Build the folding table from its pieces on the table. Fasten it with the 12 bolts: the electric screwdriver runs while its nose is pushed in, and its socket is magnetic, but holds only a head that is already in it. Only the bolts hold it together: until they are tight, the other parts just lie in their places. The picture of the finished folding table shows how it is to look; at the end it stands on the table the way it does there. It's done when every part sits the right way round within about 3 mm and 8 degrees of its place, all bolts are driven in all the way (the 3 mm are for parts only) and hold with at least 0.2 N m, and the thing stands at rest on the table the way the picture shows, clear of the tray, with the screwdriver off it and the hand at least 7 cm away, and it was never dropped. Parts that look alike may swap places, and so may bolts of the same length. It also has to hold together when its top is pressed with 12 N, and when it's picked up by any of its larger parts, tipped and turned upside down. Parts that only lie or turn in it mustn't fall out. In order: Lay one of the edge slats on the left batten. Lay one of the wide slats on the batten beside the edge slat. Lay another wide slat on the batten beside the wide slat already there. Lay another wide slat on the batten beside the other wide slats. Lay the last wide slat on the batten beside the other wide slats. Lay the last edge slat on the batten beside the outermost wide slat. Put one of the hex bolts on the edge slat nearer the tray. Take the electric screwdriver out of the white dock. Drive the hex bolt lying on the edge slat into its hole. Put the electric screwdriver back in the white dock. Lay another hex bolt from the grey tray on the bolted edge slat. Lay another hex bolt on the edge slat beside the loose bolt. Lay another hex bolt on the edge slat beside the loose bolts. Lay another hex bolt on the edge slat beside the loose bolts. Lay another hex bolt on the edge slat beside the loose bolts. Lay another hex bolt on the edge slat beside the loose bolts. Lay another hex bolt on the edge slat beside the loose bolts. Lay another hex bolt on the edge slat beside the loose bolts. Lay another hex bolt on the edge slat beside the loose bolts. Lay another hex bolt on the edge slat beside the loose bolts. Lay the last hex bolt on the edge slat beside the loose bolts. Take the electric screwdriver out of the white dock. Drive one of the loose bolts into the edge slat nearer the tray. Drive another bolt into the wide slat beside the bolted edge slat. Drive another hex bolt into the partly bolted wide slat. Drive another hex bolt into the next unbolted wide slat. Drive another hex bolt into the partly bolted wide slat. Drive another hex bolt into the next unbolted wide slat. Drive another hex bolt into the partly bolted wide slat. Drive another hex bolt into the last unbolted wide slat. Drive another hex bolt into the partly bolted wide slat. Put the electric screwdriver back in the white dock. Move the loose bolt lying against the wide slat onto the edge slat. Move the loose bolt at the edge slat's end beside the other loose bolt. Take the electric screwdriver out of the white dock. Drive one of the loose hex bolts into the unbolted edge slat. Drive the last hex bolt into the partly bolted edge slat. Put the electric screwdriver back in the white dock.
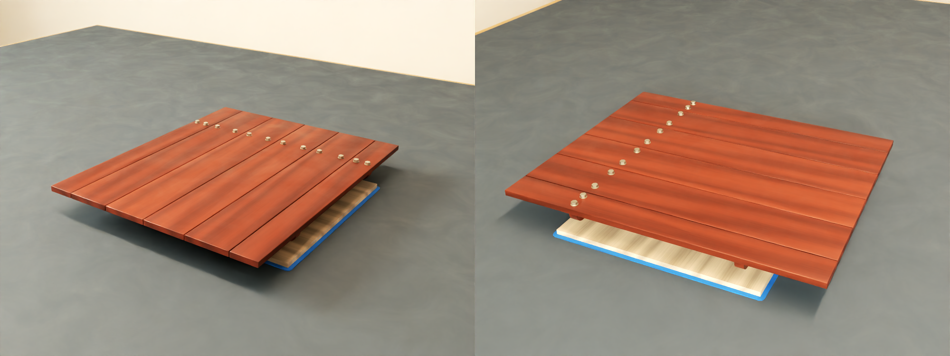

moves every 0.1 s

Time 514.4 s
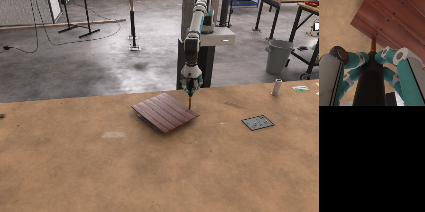C534 R541676544505600502464500593026t500479646i520493646m511518646r487516646l480493646e561584637

R500517503
R500514502
R500511502
R500507502
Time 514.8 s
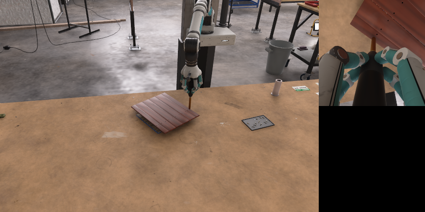C534 R541676544505600503464499593026t500479646i520493646m511518646r487516646l480493646e561584637

R500504502
R500501502
R500498503
R500496503
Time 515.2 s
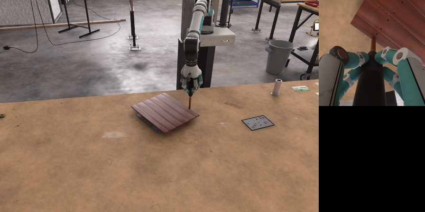C534 R541675544506600503464499593026t500479646i520493646m511518646r487516646l480493646e561584637

R500497502
R500495501
hold
hold
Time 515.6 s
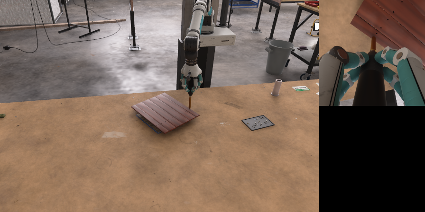C534 R541674544506600504464499593026t500479646i520493646m511518646r487516646l480493646e561583637

hold
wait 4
R499498500
hold
R499499501
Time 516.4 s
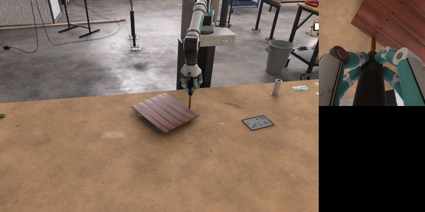C534 R541674544506600504464499593026t500479646i520493646m511518646r487516646l480493646e561584637

R500502502
R501505502
R501506502
R500506502
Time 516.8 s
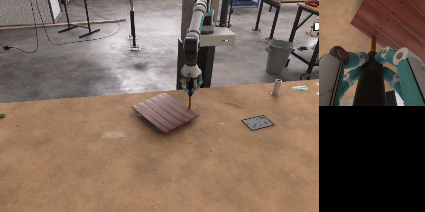C534 R541675544506600503464499593026t500479646i520493646m511518646r487516646l480493646e561584637

R500506502
hold
R501505502
R501506502
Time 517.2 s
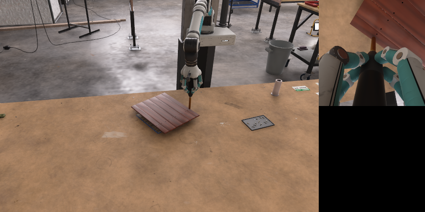C534 R541676544506600503464499593026t500479646i520493646m511518646r487516646l480493646e561584637

hold
R501507502
R501507503
R501508503
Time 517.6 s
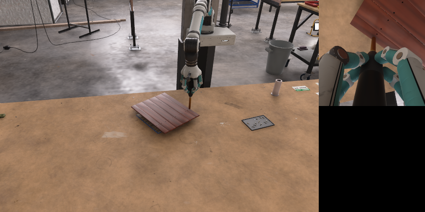C534 R541676544506600503464499593026t500479646i520493646m511518646r487516646l480493646e561584637

R501509503
hold
R501510504
R502510504
